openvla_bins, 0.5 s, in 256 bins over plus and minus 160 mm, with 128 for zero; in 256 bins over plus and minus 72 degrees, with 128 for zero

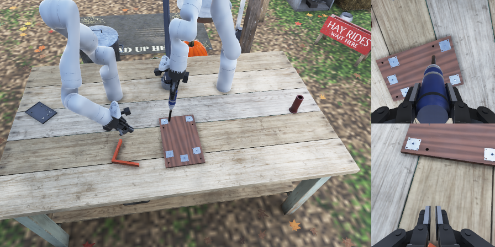R -274 24 1228, 50 34 80, 35 76 -55, 7. L -56 -142 1173, -15 67 73, 14 -71 69, 34. Camera 1844, 3 -63 -78

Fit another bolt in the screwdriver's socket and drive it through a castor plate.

43 124 124 125 119 141 25 86 130 144 133 135 122 1
